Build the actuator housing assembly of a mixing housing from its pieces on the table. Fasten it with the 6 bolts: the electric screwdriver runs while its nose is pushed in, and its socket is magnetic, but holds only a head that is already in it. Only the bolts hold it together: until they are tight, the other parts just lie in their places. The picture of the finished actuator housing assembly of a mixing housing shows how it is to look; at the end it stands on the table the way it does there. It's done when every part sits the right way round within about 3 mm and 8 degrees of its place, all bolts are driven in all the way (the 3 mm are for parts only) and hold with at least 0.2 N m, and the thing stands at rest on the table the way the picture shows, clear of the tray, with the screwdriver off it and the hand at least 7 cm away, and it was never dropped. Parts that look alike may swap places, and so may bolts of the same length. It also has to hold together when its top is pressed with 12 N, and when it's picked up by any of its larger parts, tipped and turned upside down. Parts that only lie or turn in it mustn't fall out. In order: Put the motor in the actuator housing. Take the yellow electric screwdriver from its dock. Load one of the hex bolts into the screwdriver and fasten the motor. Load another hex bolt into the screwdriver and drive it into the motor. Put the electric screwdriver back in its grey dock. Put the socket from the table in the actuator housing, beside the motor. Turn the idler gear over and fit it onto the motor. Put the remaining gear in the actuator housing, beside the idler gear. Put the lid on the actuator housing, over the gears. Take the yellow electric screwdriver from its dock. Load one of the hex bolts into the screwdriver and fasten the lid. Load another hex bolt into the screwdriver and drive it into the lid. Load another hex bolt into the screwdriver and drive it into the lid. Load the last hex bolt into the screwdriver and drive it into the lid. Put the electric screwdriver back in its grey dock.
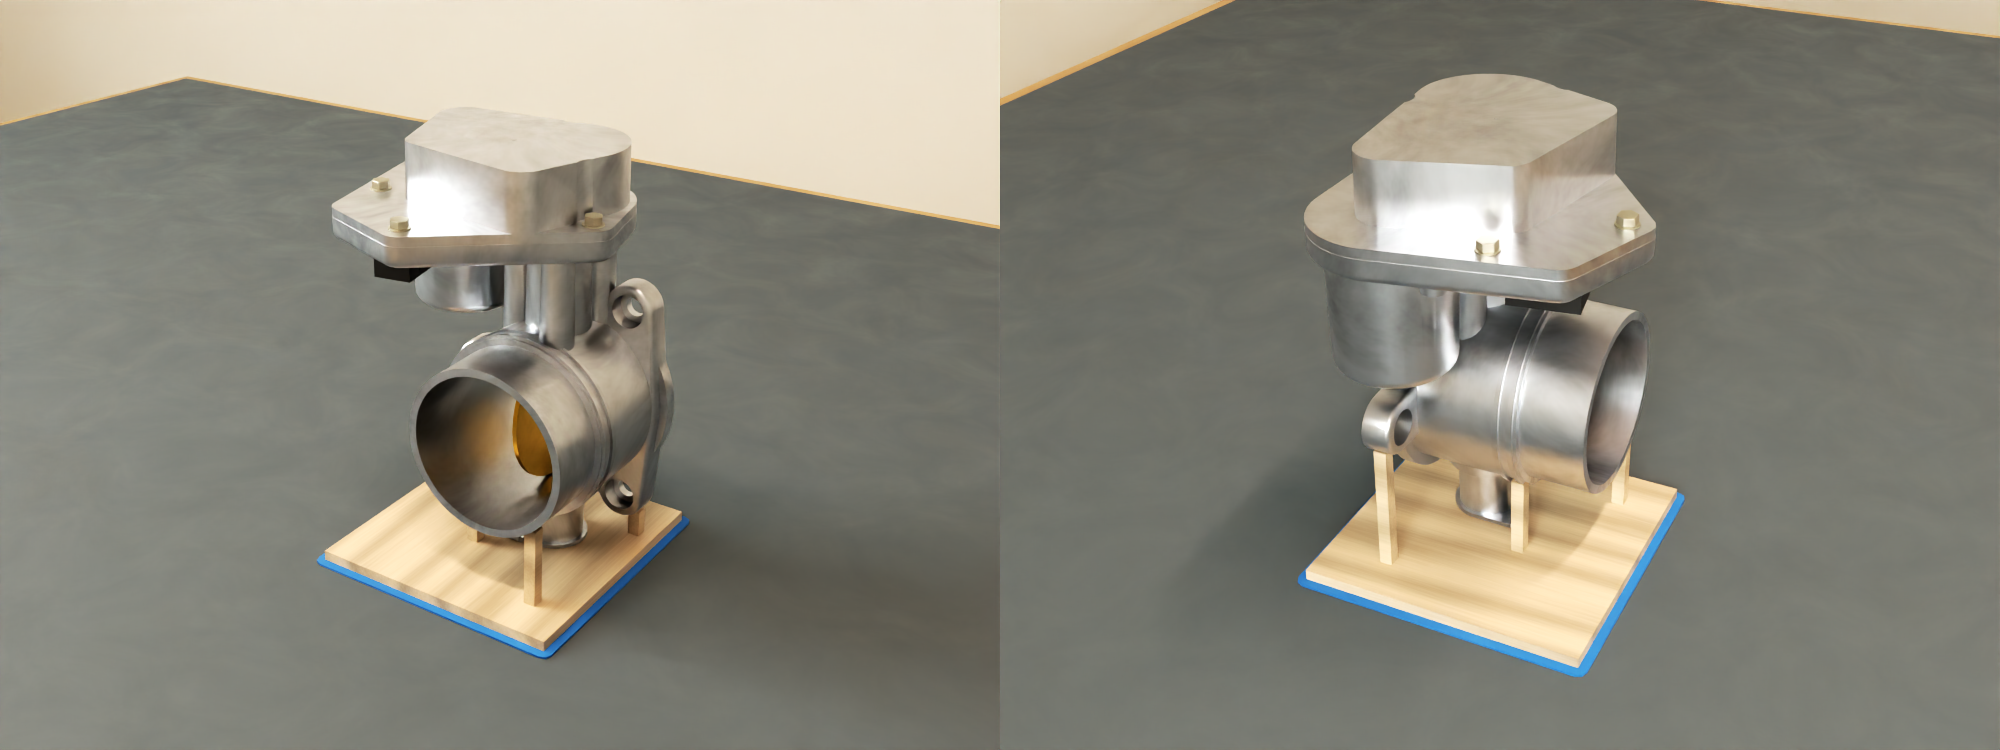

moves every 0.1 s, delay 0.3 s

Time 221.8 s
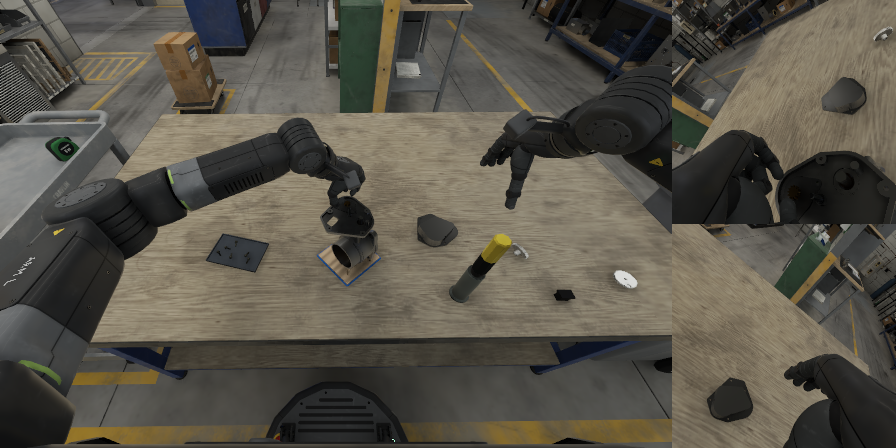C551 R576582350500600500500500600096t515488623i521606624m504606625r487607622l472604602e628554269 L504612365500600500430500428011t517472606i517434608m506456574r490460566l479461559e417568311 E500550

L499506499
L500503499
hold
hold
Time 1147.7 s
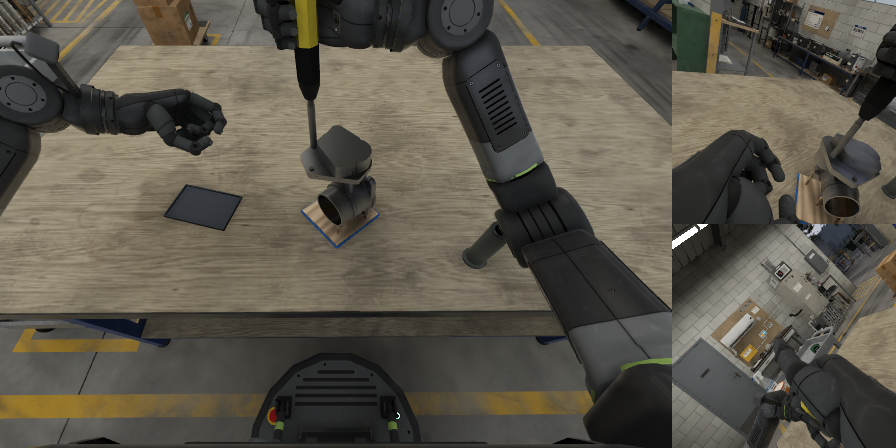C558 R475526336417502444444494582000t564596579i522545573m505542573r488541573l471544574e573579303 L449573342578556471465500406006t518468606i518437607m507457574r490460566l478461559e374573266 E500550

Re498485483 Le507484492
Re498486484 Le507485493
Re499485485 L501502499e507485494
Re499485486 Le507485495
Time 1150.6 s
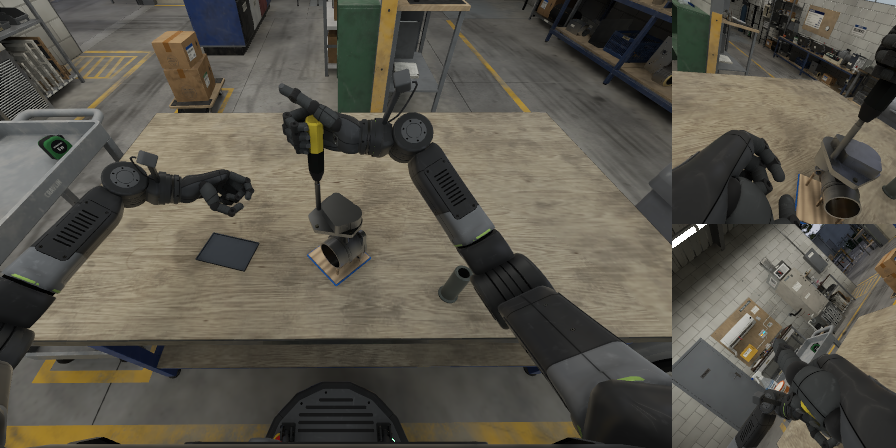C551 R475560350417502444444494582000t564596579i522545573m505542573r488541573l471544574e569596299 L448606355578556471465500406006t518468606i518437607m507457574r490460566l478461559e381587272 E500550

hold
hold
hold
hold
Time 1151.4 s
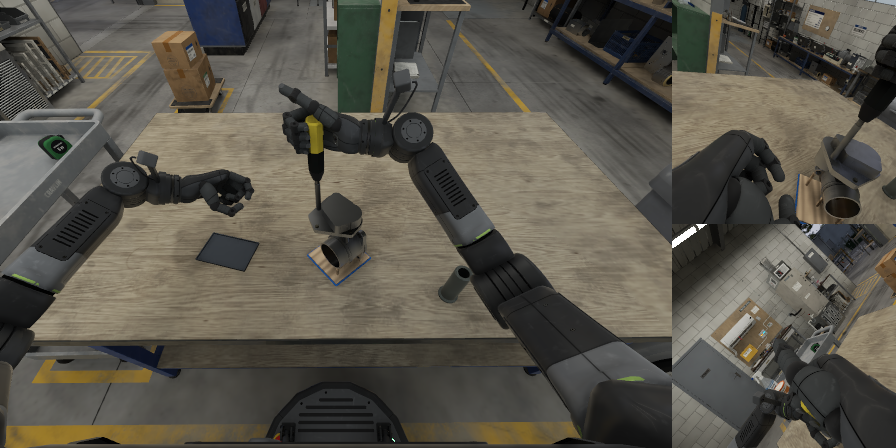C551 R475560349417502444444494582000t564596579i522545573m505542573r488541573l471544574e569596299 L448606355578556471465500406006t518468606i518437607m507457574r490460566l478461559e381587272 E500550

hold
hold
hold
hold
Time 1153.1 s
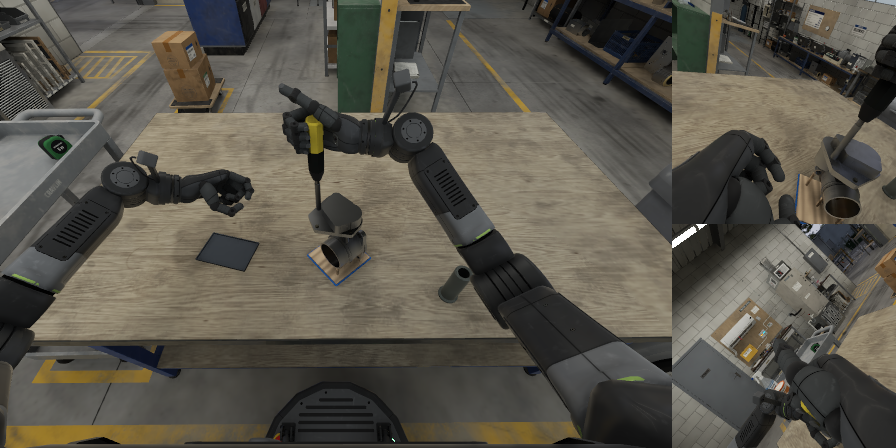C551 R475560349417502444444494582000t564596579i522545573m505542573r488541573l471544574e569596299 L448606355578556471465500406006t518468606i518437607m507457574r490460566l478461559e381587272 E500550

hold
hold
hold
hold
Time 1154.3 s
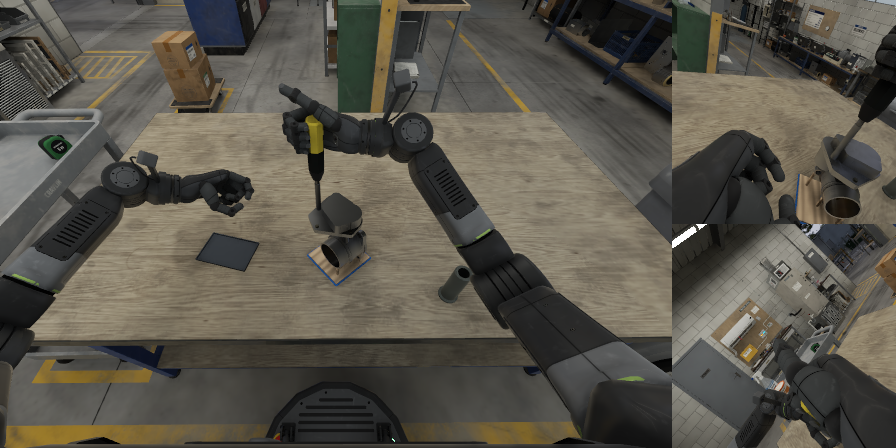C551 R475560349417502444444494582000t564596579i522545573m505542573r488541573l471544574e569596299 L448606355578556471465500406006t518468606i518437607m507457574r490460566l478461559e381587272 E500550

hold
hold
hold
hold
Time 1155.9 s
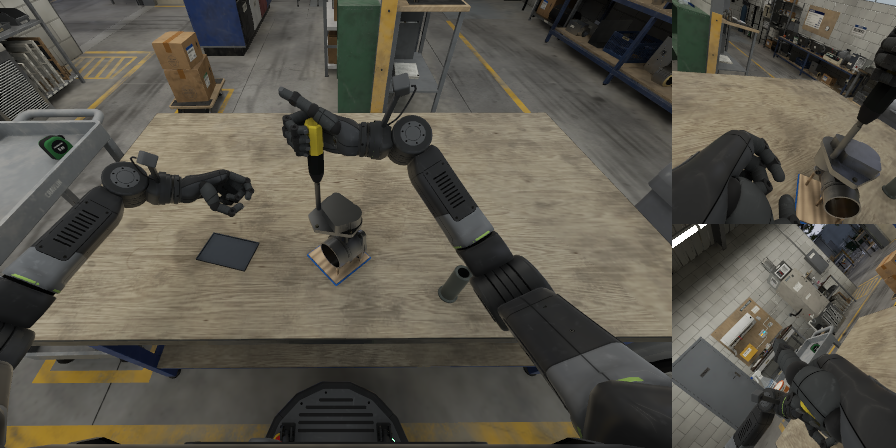C551 R475561349417503444444493582000t564595579i522545573m505542573r488541573l471544574e569597299 L448606355578556471465501406006t518468606i518437607m507457574r490460566l478461559e381587272 E500550

hold
hold
hold
Ri500500496m500501495l500500498
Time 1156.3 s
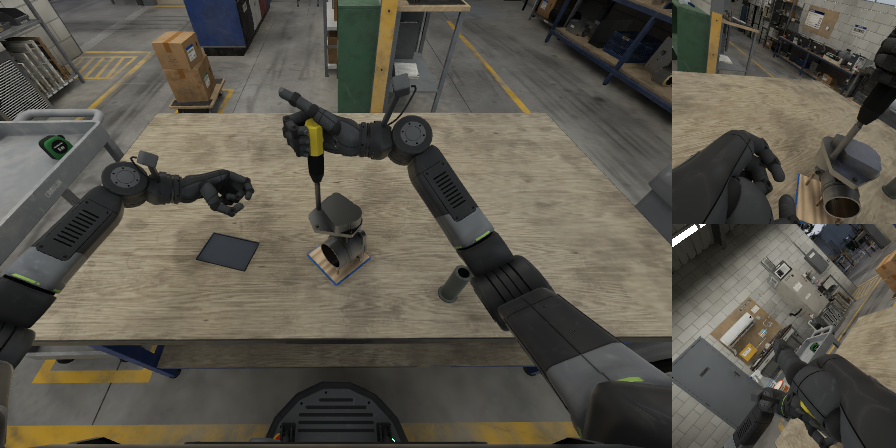C551 R475561349417503444444493582000t564595579i522545573m505542573r489541573l472544574e569597299 L448606355578556471465500406006t518468606i518437607m507457574r490460566l478461559e381587272 E500550

Rr500500496
hold
R502505500
hold
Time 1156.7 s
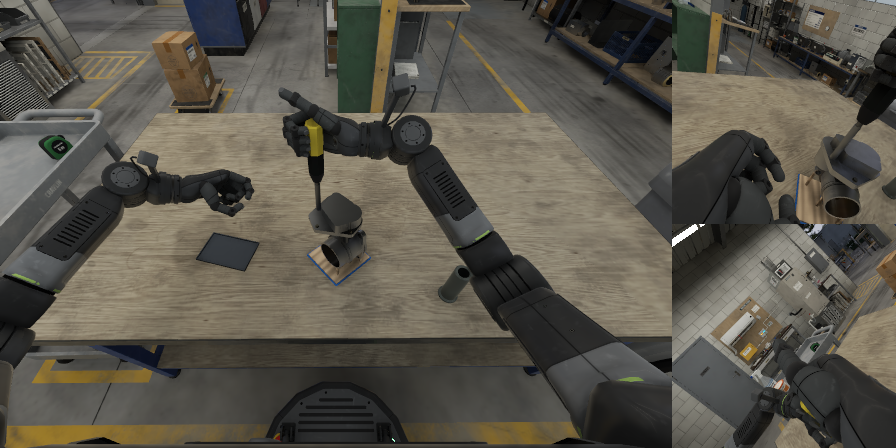C551 R475561349418503443443493582000t564595580i522545573m505542573r489541573l472544574e569597299 L448606355578556471465501406006t518468606i518437607m507457574r490460566l478461559e381587272 E500550

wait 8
Re479512490
hold
hold
hold
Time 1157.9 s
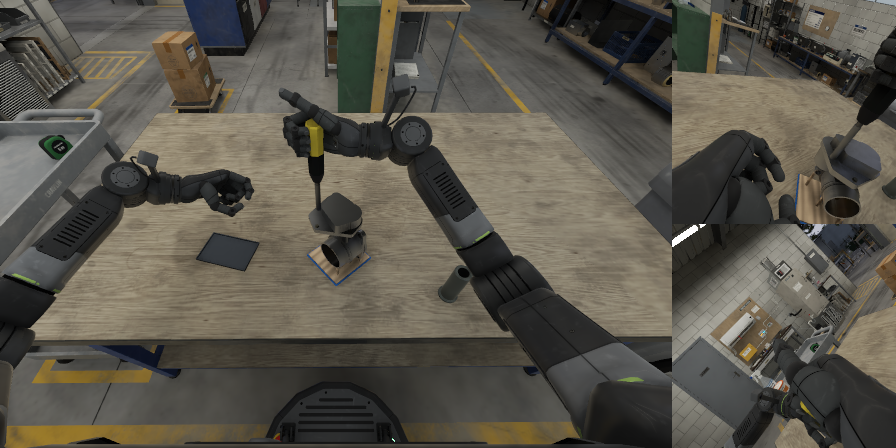C551 R475562349417504444444493582000t564595580i522544573m505541573r489540573l472544574e567598298 L448607356578556471465500406006t518468606i518437607m507457574r490460566l478461559e381587272 E500550

hold
hold
hold
hold
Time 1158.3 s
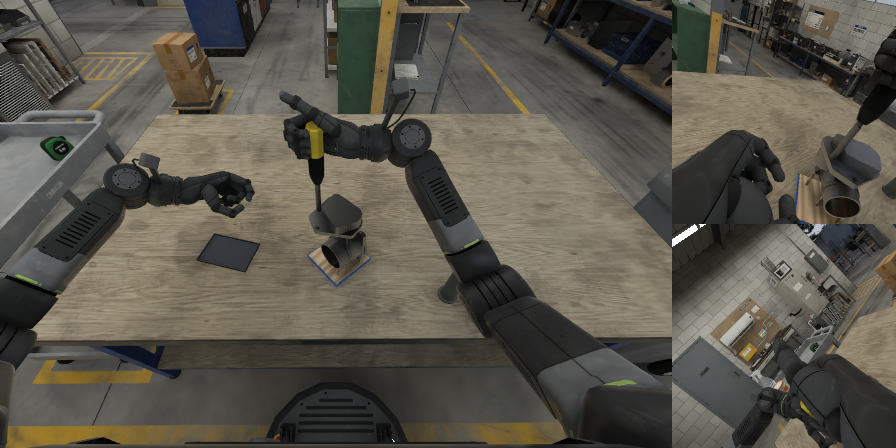C551 R475563349417503444444493582000t564595580i522544573m505541573r489540573l472544574e564601297 L449607356578556471465500406006t518468606i518437607m507457574r490460566l478461559e381587273 E500550

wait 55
R501501500
R502497500e505497502
R502491500e510492505
R502485500e514487508
R503475499e513483511
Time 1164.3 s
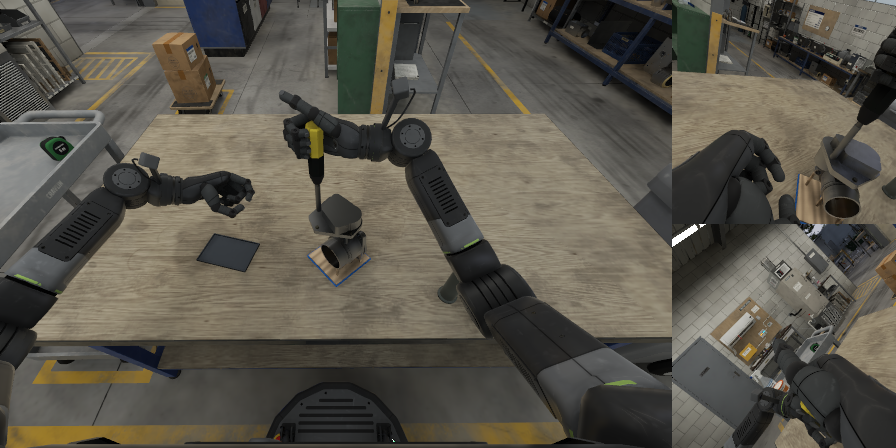C551 R475562349417503444444493582000t564595580i522544573m505541573r489540573l472544574e564600297 L448607356578556471465501406006t518468606i518437607m507457574r490460566l478461559e381587273 E500550

R504466498
R515470494501503499500
R532480488500507500500
R549493483500511500500
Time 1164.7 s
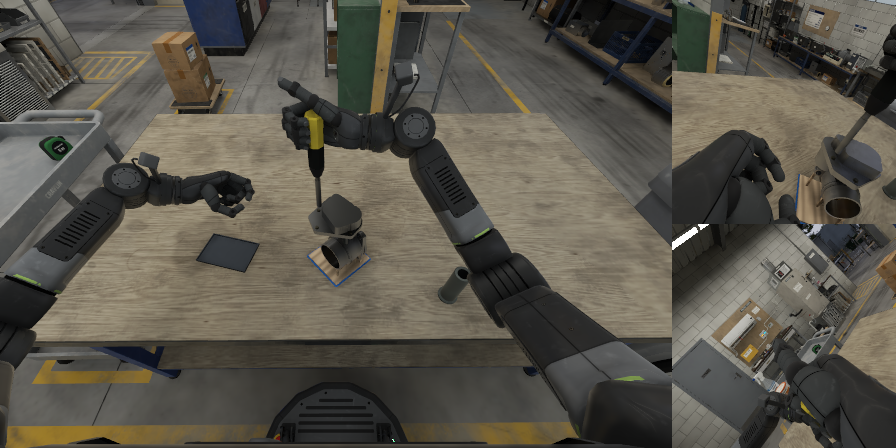C551 R475554349417503444444494582000t564595580i522544573m505541573r489540573l472544573e568594300 L448607355578556471465500406006t518468606i518437607m507457574r490460566l478461559e381587272 E500550

R558499480500512500500e554511467
R559503480500512500500
R557506480500511500500
R555509481499511500500
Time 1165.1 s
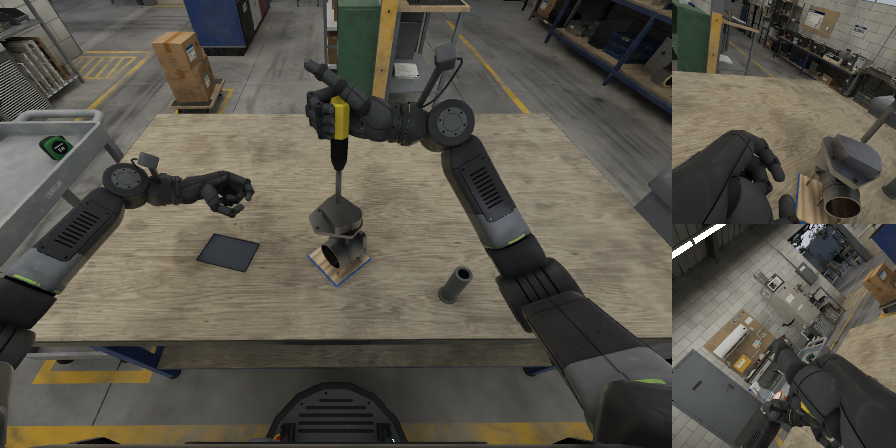C551 R488549345412502453453494588000t564595580i522544573m505541573r489540573l472544573e579595297 L449607355578556471465500406006t518468606i518437607m507457574r490460566l478461559e381587272 E500550

R555511482499511499500
R555512483500511499500r500500496 L501499499
R556513482500512500500
R556514482500512500500
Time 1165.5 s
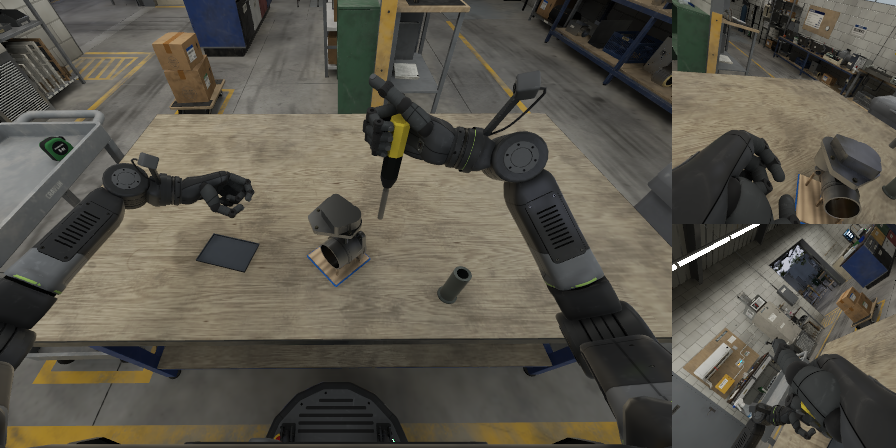C551 R512553338405502469469495595000t564595580i522544573m505541573r489540573l472544573e602599276 L448607356578556471465500406006t518468606i518437607m507457574r490460566l478461559e381587272 E500550

R554515481500511500500
R554515482500511500500
R554515482499511500500
R548519485500510499500
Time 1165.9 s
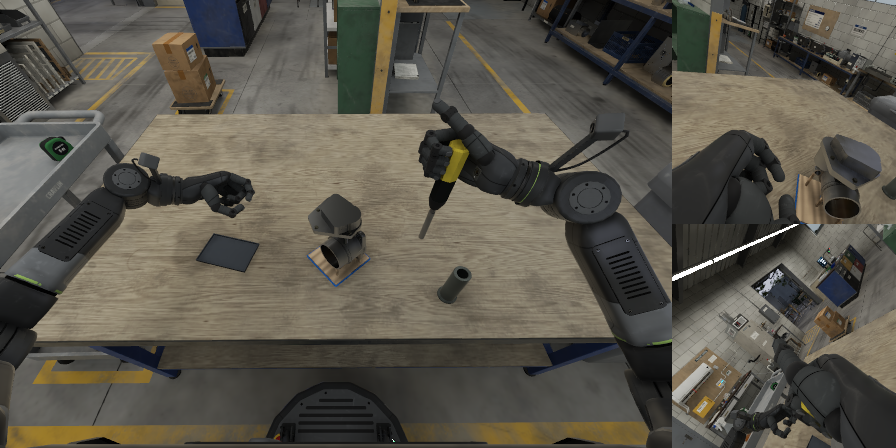C551 R532558332401501485485495599000t564595580i522544573m505541572r489540572l472543573e613599254 L448607356578556471465500406006t518468606i518437607m507457574r490460566l478461559e381587272 E500550

R537525488500508499500
R522527493500505500500
R511525497
R504518500
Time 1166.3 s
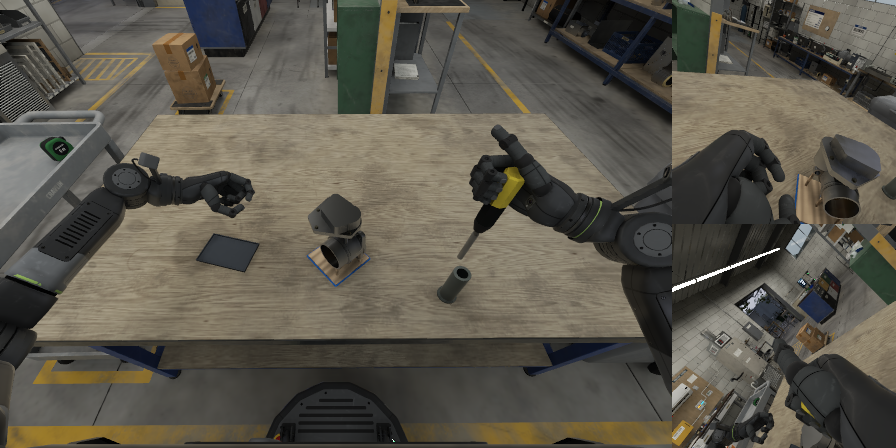C551 R550566327400502499499496600000t564595580i522544573m505541572r489540572l472543573e614602235 L448607356578556471465501406006t518468606i518437607m507457574r490460566l478461559e381587273 E500550

hold
hold
R500499500
hold
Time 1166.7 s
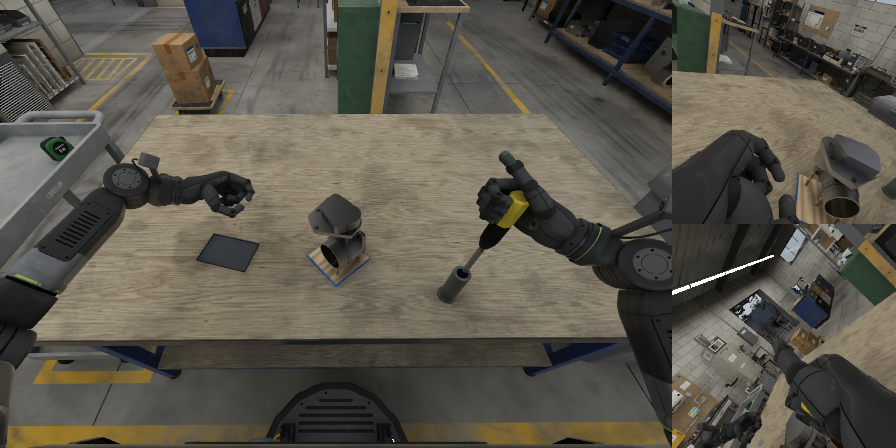C551 R553573326400501501501496600000t564595580i522544573m505541572r489540572l472543573e610606230 L448607356578556471465500406006t518468606i518437607m507457574r490460566l478461559e381587272 E500550

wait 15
R499503499
R498509499
R498518498499500499500
R499525498
R499530498
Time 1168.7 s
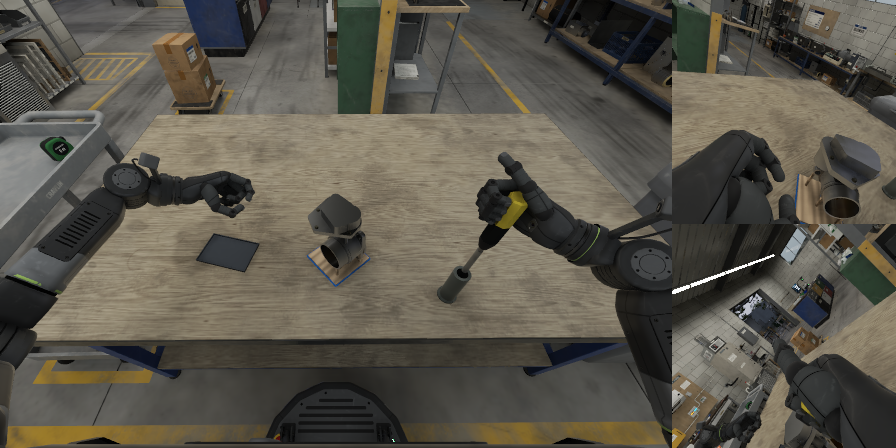C551 R553574326400501501500496600000t564595580i522544573m505541572r489540572l472543573e609606230 L448607356578556471465500406006t518468606i518437607m507457574r490460566l478461559e381587273 E500550

R499531500
R499530500
R500530500
R500527500
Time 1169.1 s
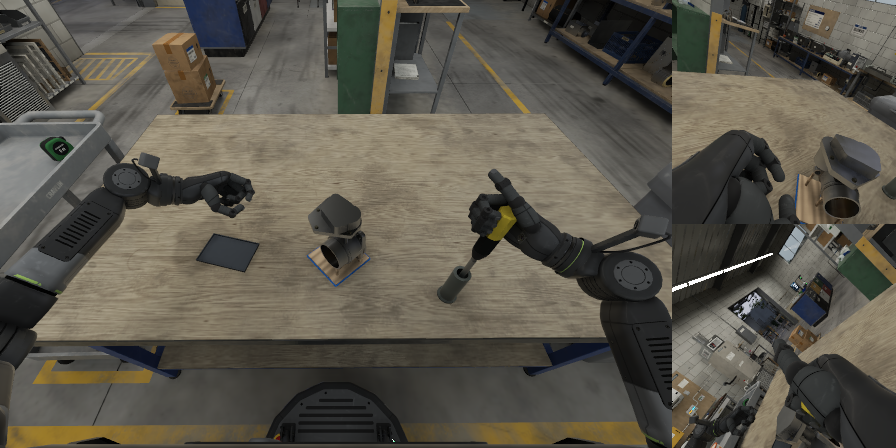C551 R553584326400501501501497600000t564595580i522544573m505541572r489540572l472543573e604610227 L448607356578556471465500406006t518468606i518437607m507457574r490460566l478461559e381587273 E500550

R500522500
R500514500
hold
R500501500
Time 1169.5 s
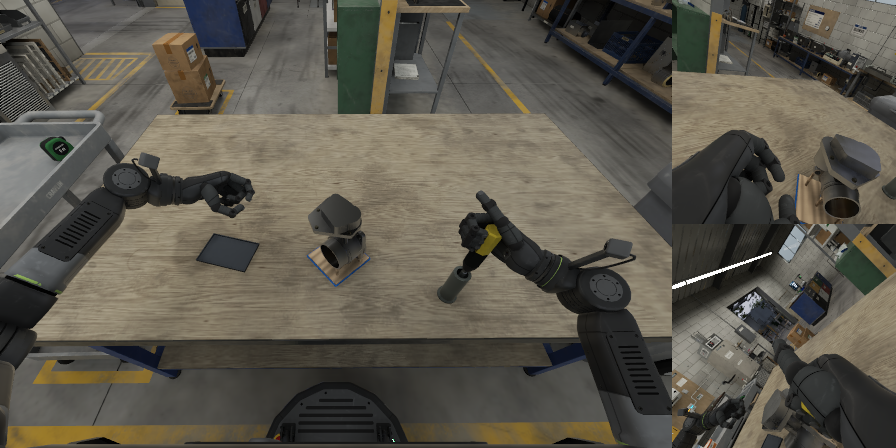C551 R552596326400501500500497600000t564595580i522544573m505541572r489540572l472543573e598614225 L448607356578556471465500406006t518468606i518437607m507457574r490460566l478461559e381587273 E500550

R500499500
hold
hold
hold
R500501500
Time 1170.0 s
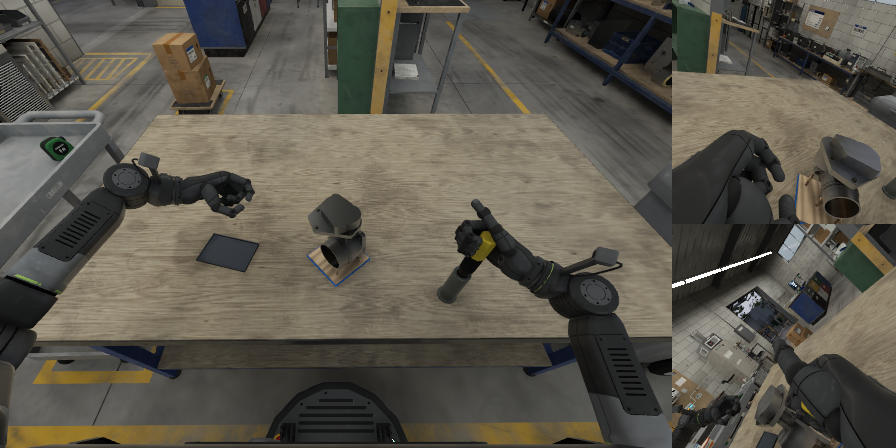C551 R552599326400501500500497600000t564595580i522544573m505541572r489540572l472543573e598614225 L448607356578556471465500406006t518468606i518437607m507457574r490460566l478461559e381587273 E500550

R500504500
R500505499
R500505499
R500505499
R500505500
R500504500
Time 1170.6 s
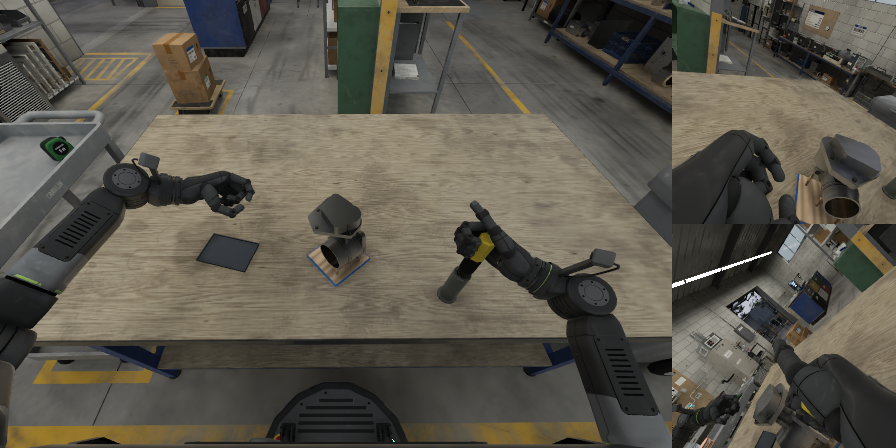C551 R552600326400501500500497600000t564595580i522544573m505541572r489540572l472543573e597615225 L448607356578556471465500406006t518468606i518437607m507457574r490460566l478461559e381587273 E500550

R500504500
R500505499
R500499500
hold
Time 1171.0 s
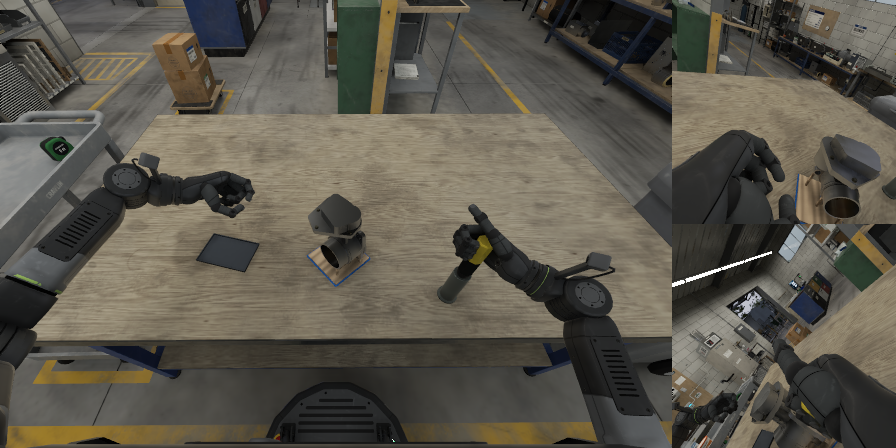C551 R552602326400501500500496600000t564595580i522544573m505541572r489540572l472543573e596615225 L448607356578556471465500406006t518468606i518437607m507457574r490460566l478461559e381587272 E500550

R501498500
hold
hold
hold
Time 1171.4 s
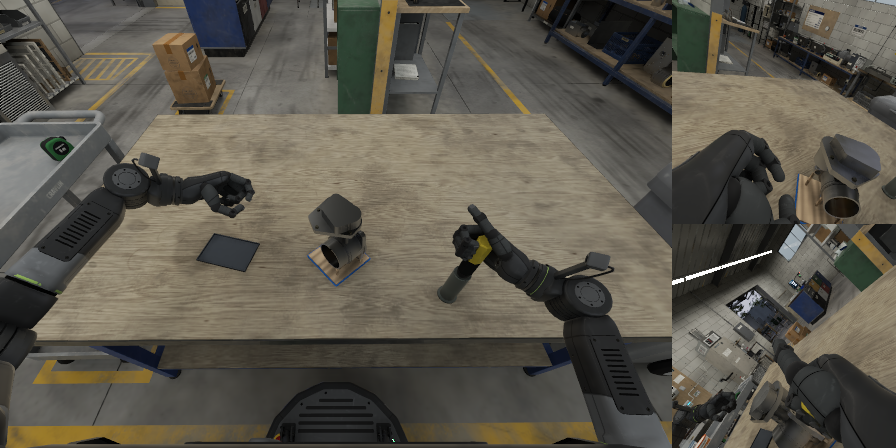C551 R552602326400502500500496600000t565595580i522544573m505541572r489540572l472544573e596615225 L448607356578556471465500406006t518468606i518437607m507457574r490460566l478461559e381587273 E500550

hold
R500500500500500500500m500501496
Ri500502504m500503506r500503505l500502503
Ri501514519m500517523r499516520l499512512
Ri501533530m500537536r498535531l497519515
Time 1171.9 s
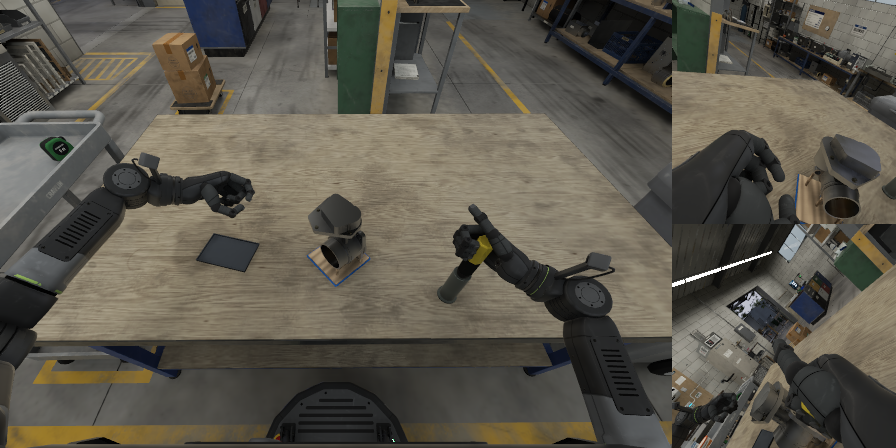C551 R553602326400501500500496600000t565595580i522544573m505541572r489540572l472544573e596615225 L448607356578556471465500406006t518468606i518437607m507457574r490460566l478461559e381587273 E500550

Ri501528523m500533528r498533525l498518512
Ri500518510m500525513
Ri500510503m500512503r500508502l499507502
hold
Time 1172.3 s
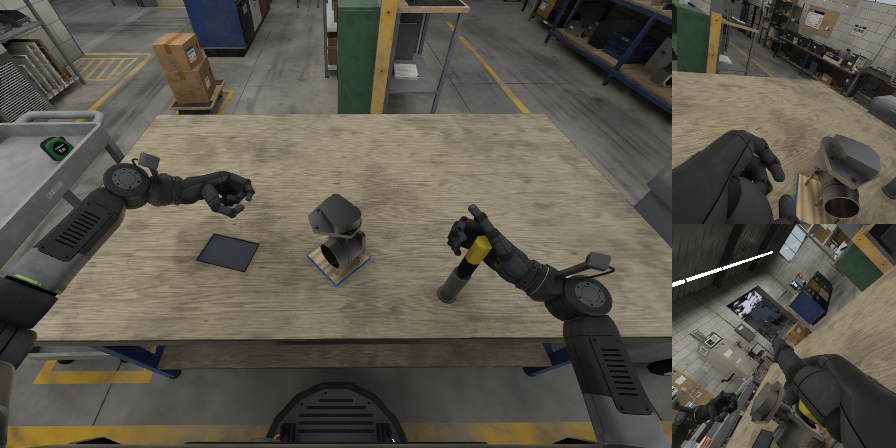C551 R553602326400501500500496600000t564595580i523571602m505572608r487570603l469561589e596615225 L448607356578556471465501406006t518468606i518437607m507457574r490460566l478461559e381587273 E500550

hold
hold
hold
hold
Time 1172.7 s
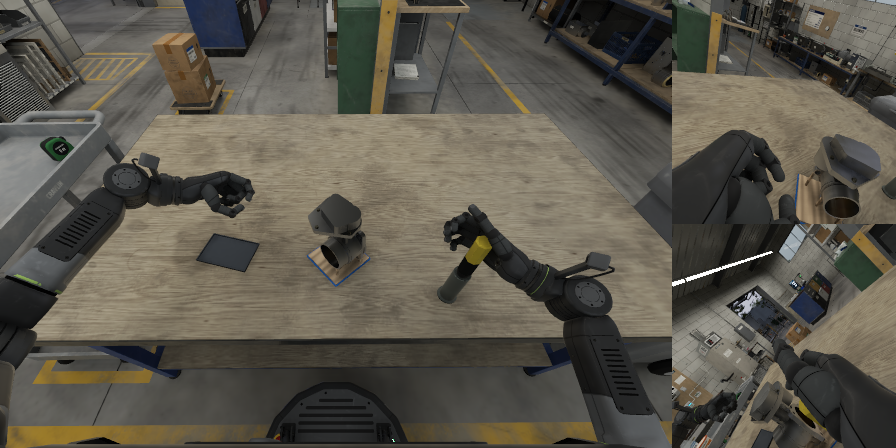C551 R553602326400502500500496600000t564595580i523581605m505584611r487578605l468568591e596615225 L448607356578556471465501406006t518468606i518437607m507457574r490460566l478461559e381587273 E500550

hold
R505499504
R511497508
R516491511t500501501
R515483512
R510469508
R503455504
